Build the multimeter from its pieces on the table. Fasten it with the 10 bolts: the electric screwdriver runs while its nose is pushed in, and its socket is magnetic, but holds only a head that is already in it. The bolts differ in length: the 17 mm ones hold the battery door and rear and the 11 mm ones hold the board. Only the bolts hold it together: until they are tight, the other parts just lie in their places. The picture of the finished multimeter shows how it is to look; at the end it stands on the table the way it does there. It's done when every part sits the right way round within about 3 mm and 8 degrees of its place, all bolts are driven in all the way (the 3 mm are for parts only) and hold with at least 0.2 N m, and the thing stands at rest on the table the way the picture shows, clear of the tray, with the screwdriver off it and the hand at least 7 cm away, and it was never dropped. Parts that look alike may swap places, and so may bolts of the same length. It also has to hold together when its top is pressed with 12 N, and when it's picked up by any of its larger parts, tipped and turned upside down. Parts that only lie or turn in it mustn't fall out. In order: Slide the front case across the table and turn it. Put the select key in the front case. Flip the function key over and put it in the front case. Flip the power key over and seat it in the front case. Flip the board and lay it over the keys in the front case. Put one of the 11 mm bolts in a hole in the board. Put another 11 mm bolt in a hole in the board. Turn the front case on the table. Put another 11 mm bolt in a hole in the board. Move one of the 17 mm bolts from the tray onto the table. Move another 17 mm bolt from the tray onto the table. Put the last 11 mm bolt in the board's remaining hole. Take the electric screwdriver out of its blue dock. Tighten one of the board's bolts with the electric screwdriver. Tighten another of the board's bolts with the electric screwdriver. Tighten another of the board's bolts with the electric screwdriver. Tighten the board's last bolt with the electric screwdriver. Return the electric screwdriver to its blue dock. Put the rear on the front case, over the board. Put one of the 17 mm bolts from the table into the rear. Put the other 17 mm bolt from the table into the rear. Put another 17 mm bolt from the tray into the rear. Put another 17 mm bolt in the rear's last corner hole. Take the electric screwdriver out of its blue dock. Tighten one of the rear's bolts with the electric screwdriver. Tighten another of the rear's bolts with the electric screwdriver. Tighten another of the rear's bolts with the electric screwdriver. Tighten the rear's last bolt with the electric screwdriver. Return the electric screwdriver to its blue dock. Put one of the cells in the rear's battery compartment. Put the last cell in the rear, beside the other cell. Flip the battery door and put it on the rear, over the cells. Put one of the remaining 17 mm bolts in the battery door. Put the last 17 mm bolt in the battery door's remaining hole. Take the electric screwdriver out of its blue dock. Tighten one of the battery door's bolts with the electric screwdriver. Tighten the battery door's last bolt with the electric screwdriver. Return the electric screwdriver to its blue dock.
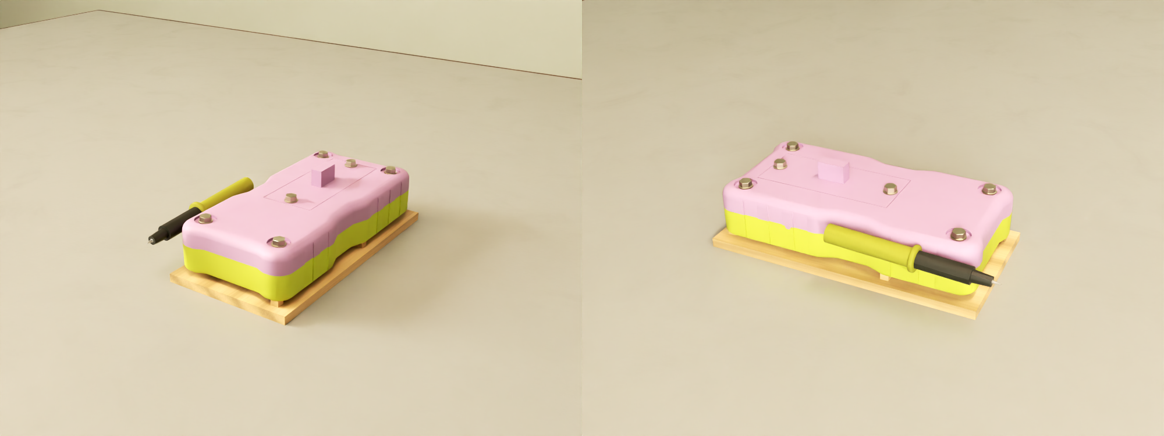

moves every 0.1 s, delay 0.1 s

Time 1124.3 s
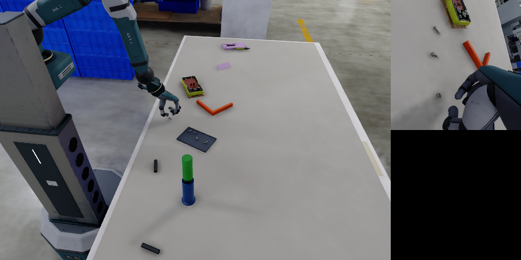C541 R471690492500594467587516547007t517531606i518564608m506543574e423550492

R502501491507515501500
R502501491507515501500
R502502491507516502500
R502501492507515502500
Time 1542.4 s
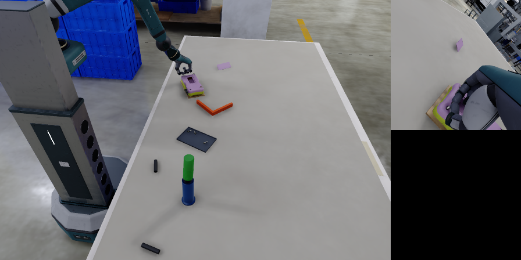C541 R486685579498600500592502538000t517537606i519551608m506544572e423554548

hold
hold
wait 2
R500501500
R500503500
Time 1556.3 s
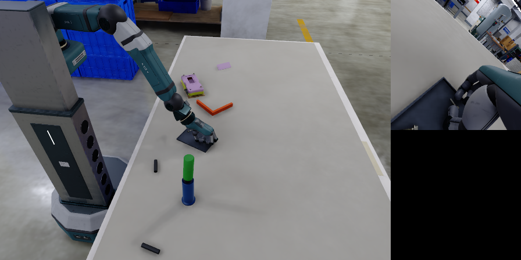C541 R511697454510599497591490460006t517532606i518562608m506544574e429577484

R500501500t500504500i501495500
Ri501494500
Rt500501500
Rt500501500i500495499
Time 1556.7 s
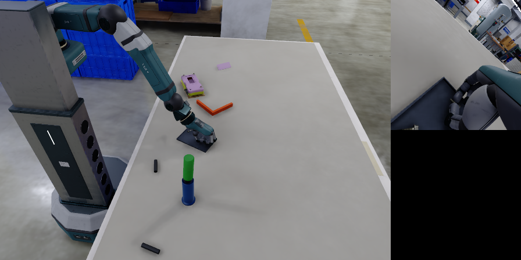C541 R511698454510599497591490460000t517537606i519555608m506544574e429577484

Rt500499500i500498499
Rt501501499i501496498m500500498
Rt501502499m500500497
Rm500500497
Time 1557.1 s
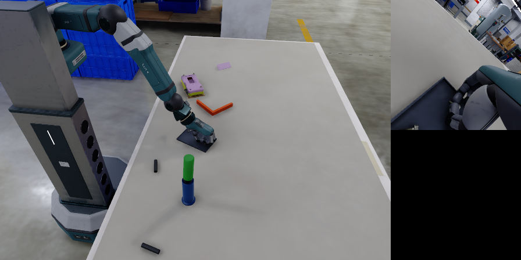C541 R511698454510599497591490460000t518537606i519552608m506544574e429577484

Rt500503499i500497499m500500497
Rm500500497
Rm500500497
hold
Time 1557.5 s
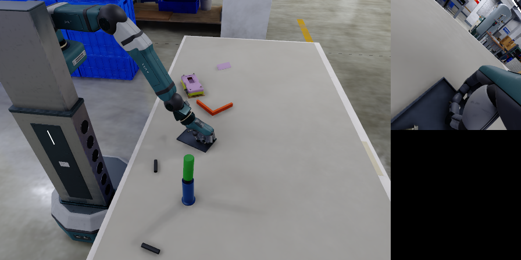C541 R511698454510599497591490460000t518537606i519551608m506544569e429577484

hold
hold
Rm500500499
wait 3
R500498500
R500494500
R500489500t500504499
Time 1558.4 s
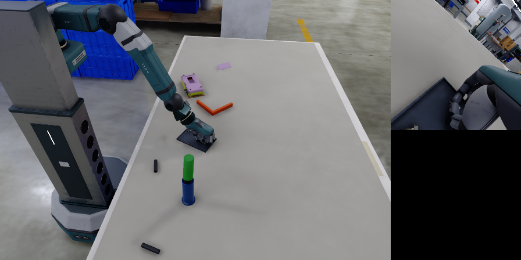C541 R511697454510599497591490460000t518537606i519551608m506544567e429577484

R500486500i501496498
R500489500t501505498i501495497m500501499
R500494500t501505497m500501498
Rt501506497i501494496m500500497
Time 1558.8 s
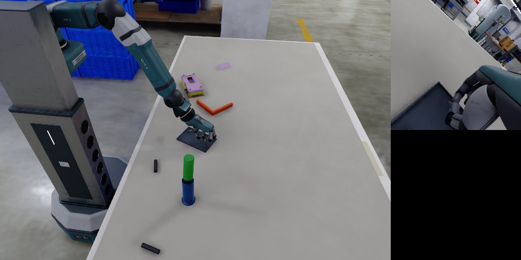C541 R511693454510599497591490460000t518538606i519551608m506544567e429573485

Rm500500497
hold
hold
hold
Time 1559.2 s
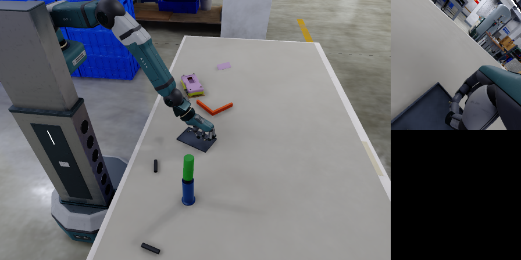C541 R511692454510599497591490460000t518538606i519551608m506545563e429573485

hold
hold
R500496501t500505498i501495497
R499485503502501501500t500504498
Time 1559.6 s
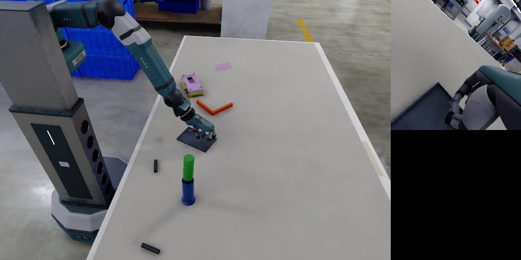C541 R511692454510599497591490460000t518538606i519551608m506545563e429573485

R496478506505504502500i501496497
R493484511509507504500t500503499i501496498
R491494516512510506500m500500501
R490500519514511508500i500497498m500500502
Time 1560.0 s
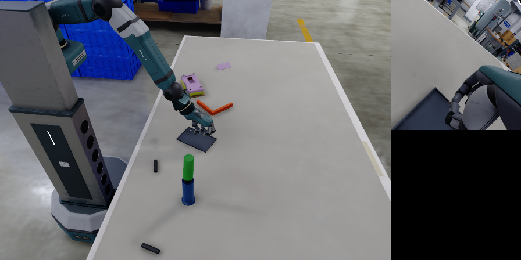C541 R510686456508600501590493456000t518538606i519551608m506545563e428566486

R490500519513512509500
R490500519513512508500m500500502
R490500519512513508500
R489501520511513509500
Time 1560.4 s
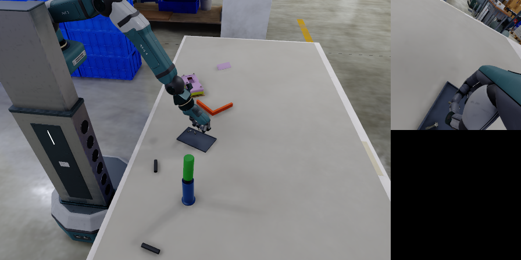C541 R505686466499598522580514441000t518538606i519551608m506544565e428563488

R489500519511513510500m500500501
R489500520510513510500
R490500520509513510500
R489501520509514511500
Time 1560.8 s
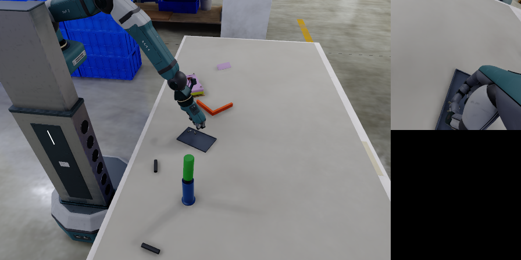C541 R500686474492592538564534431000t518538606i519551608m506544566e428562491

R489500520508514511500
R489500521507514511500m500500501
R489500521506514512500
R489501521505514512500
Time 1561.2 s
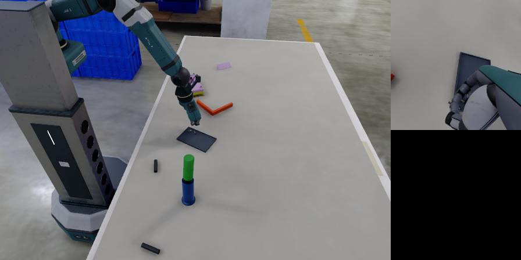C541 R495686483488585550543550425000t518538606i519551608m506544566e429561494

R488501522504514512500
R488501522503514513500
R488500522503514513500
R488500523502514513500
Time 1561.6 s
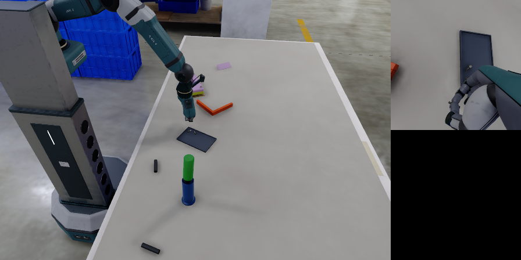C541 R490686493485579559517561423000t518538606i519551608m506544567e430563498

R488500523500514514500
R488501523499513514500
R488501522498513514500
R488500522497513514500
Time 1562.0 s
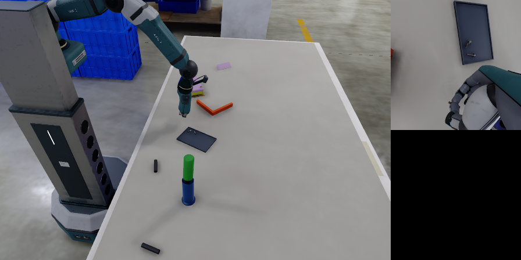C541 R485686503483576563489562422000t518538606i519551608m506544567e432565503

R488500523496512514500
R488499523495512514500
R488500523494511515500
R488500523493511515500t500502499
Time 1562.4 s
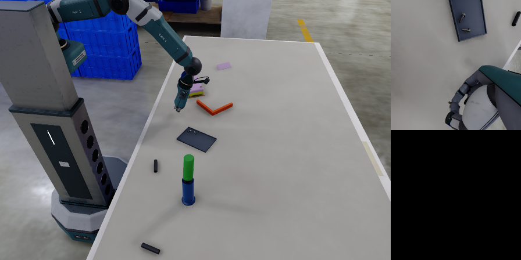C541 R480686512479575562464553424000t518538606i519551608m506544567e434569509

R488500524492510514500
R487499524491509513500
R488502521491508512500
R492511514493506509500
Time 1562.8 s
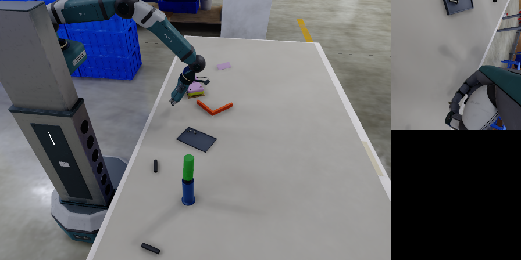C541 R475686522473577557443535425000t518538606i519551608m506544567e436575516

R496518508496503506500
R498513503
hold
R500500499
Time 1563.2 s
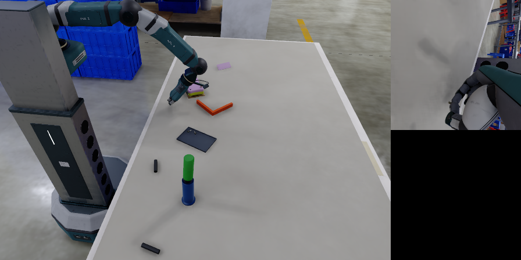C541 R472691527468579553436524427000t518538606i519551608m506544567e437583520

hold
hold
R500503500
R500506500
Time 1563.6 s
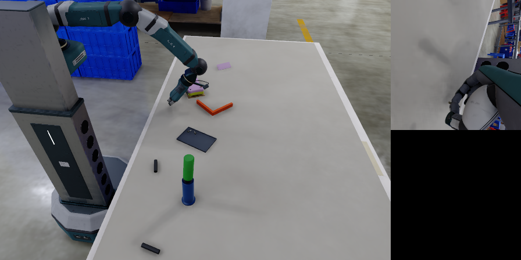C541 R472691527468579553436524427000t518538606i519551608m506544567e437583520

R501509500
R501510499
hold
R500503500
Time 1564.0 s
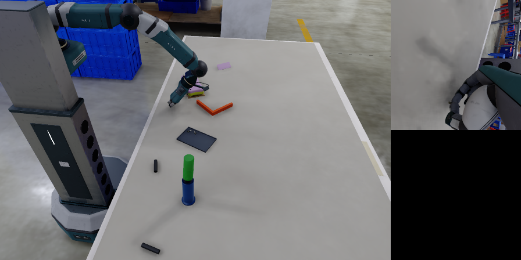C541 R473694527468579553436524427000t518538606i519551608m506544567e437587520

R500500500
hold
hold
R500500500
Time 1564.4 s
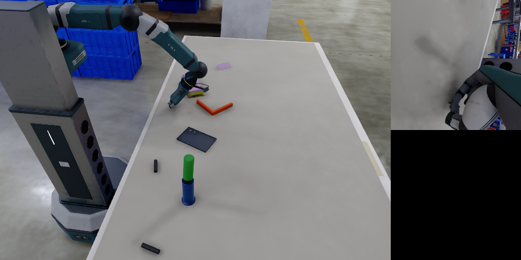C541 R473695526468579553436524427000t518538606i519551608m506544567e437587519

R500502500
R500504500m500500501
R500504500i500498499
R500503500
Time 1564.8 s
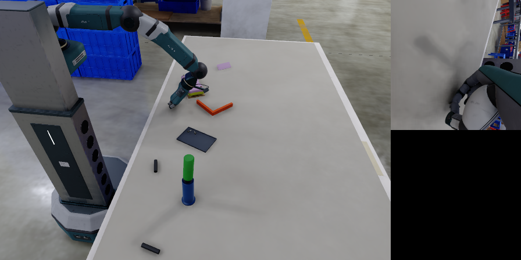C541 R473696526468579553436524427000t518538606i519551608m506544567e437588519

Rm500500501
hold
hold
hold
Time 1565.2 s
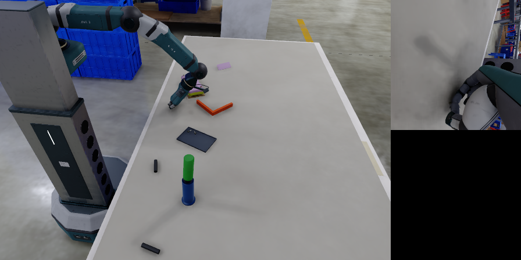C541 R473697526469579553436524427000t517538606i519551608m506544568e437589519

hold
Rt500501499
Rt500501500i500499500
Rt500499500i500501500
Rt500496500i499504500
Rt500496500
Rt500499500
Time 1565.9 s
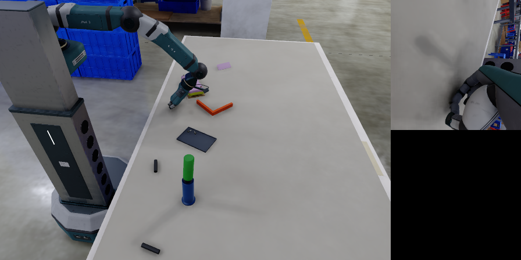C541 R473697526469579553436524427000t517537606i519552608m506544568e437589520

Rt500498500i499509501m500500501
Ri499510500m500500502
Ri499510500m500500502
Rm500500502
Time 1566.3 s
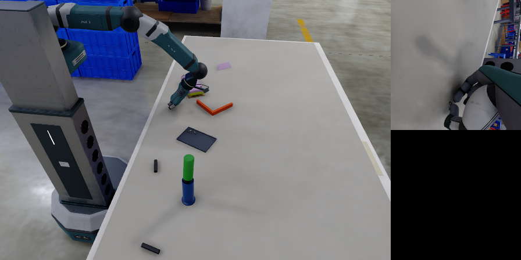C541 R473696527469579553436524427002t517534606i518558607m506544569e437589520

R499501499t501498500i499508501m500500502
Rm500500502
R499498499t500498500m500500502
R499486498501499499500i499504502m500500502
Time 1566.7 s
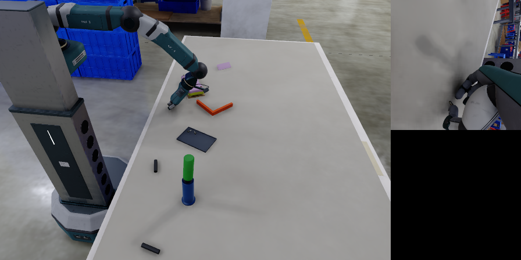C541 R473696527468579553436524427007t518532606i518564607m506544572e437589520

R500476497503497498500i500501501
R501480497506493495500i500496500
R501493496509490492500
R501500496510487491500i500496499
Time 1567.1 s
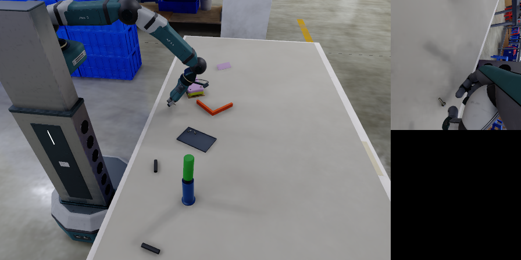C541 R473690526469577555441530425010t517531606i517567608m506544574e436580519

R501501496510486490500i500498500
R501500497509486490500
R501500497509486490500
R501500497508486491500
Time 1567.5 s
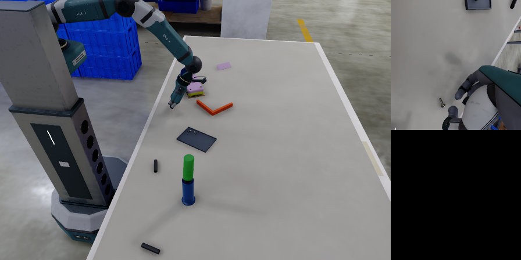C541 R473690524468574560461548421008t517531606i518564608m506544574e435572517

R502500497507485490500
R501501497507485490500
R501501497506485490500
R501501497505485491500
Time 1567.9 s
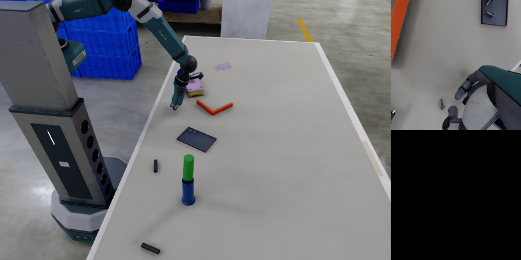C541 R474690523465572561486560421008t517531606i518563608m506544574e434567515

R501500498505484491500
R501500498504484490500
R502500497504484490500
R502500497503484490500
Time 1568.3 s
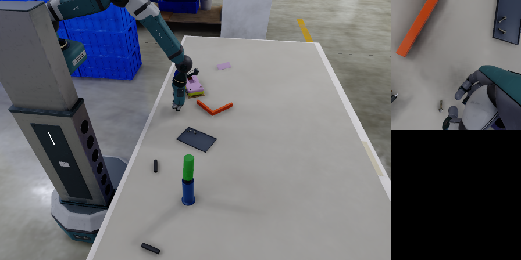C541 R474690522462572557512566425008t517531606i518563608m506544574e433563514

R502500497502484490500
R501499498502484491500
R500500498501483491500
R501500497501483491500
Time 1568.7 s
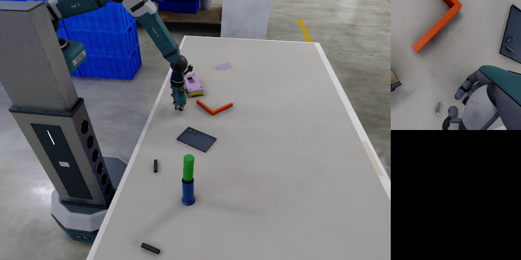C541 R475690521460575552535565433008t517531606i518563608m506544574e431559513

R501500497500483491500
R501500498500484491500
R501499499499484490500
R501499499498483490500
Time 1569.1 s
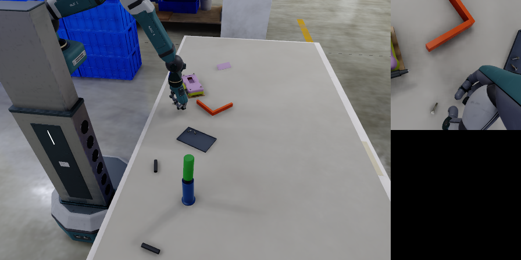C541 R475690519458580542558559445008t517531606i518563608m506544574e430556513

R500500499498483491500
R500500498497483491500
R500500498497484491500
R500500498496484491500
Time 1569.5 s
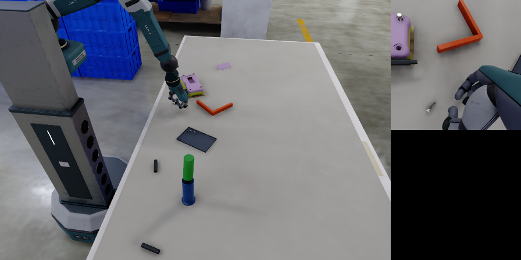C541 R476691518460587529577549460008t517531606i518563608m506544574e429553513

R500500499496484492500
R500500499495484491500
R500500499495484491500
R499500498494484491500
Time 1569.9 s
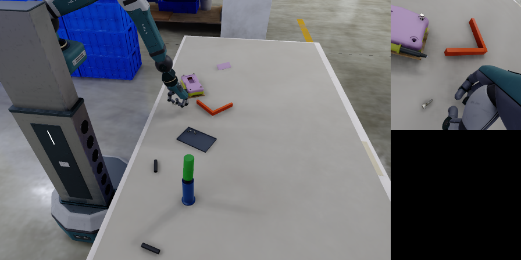C541 R476691517466593516590536477008t517531606i518563608m506544574e428552514

R500500498494484492500
R500500499493484491500
R499500499493485492500
R499500499494487493500
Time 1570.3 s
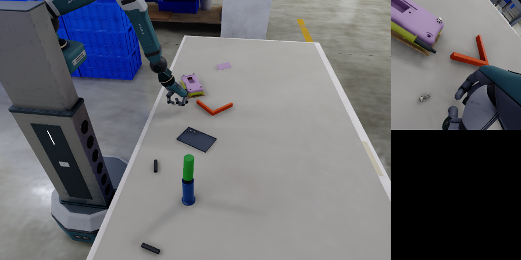C541 R476691515477597500597523497008t517531606i518563608m506544574e428551514

R500501499495490494500
R500501500
hold
R500499500500500500500
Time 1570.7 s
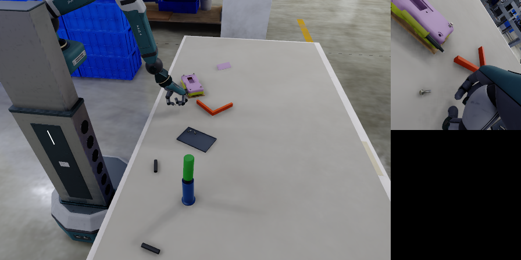C541 R477691515487599489598514512008t517531606i518563608m506544574e428551514

hold
R500500500
hold
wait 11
R499500501499498498500
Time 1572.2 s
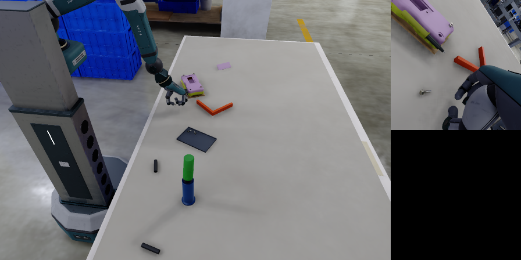C541 R477691515487599489598514512008t517531606i518563608m506544574e428551514

R498500503497493495500
R498500505494489492500
R497501506493487490500
R497501507492487489500
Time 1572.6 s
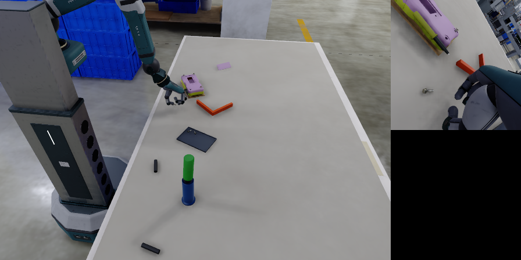C541 R476691516497598482597507522008t517531606i518563608m506544574e428551515

R497501507491486489500
R497501507491486489500
R496502507491487489500
R496502507490488489500
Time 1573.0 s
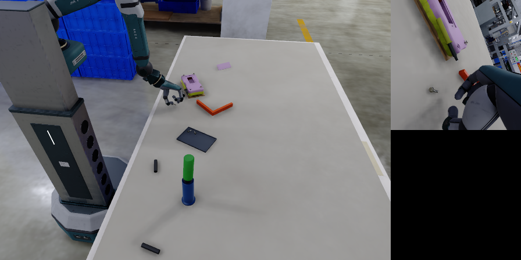C541 R476691518517594471591497541008t517531606i518563608m506544574e429554518

R497502506490488488500
R496502506489488488500
R497502507489488488500
R497502507489489488500
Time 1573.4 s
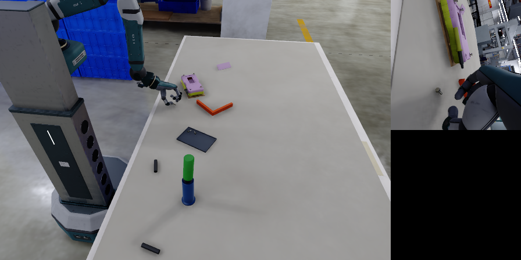C541 R475691520535586463583490555008t517531606i518563608m506544574e431559521

R497503506489490488500
R497503506489490487500
R497503507488490487500
R497503506488491487500i500498499
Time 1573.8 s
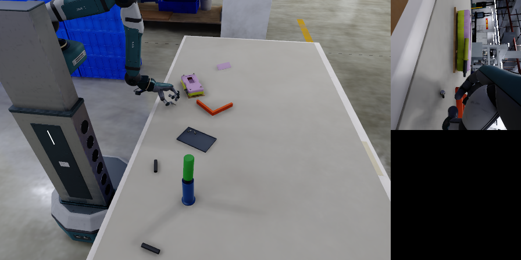C541 R475692522555571457572487569008t517531606i518563608m506544574e434567524

R497503506488492487500t501503499i501496498m500500498
R497503506487492487500t501505498i501494497m500500497
R498503506487493486500t500500501i500501501m500500501
R498506505489494488500t500498501
